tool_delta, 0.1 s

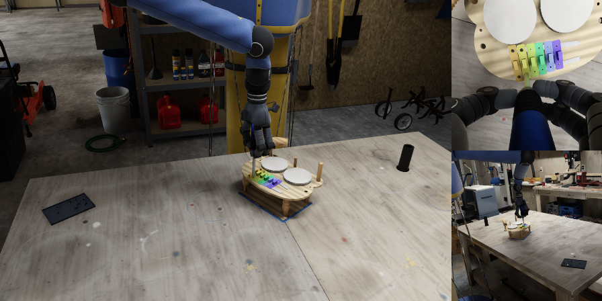R 93 603 1039, -1 100 -4, 44 -4 -90, 14, tips 0 -21 158, 15 16 160, -15 16 160. Base. Camera 793, 0 50 87, 100 0 0

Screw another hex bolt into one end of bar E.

R501499496501501500486t500517489i500484491m500488495 B500500500
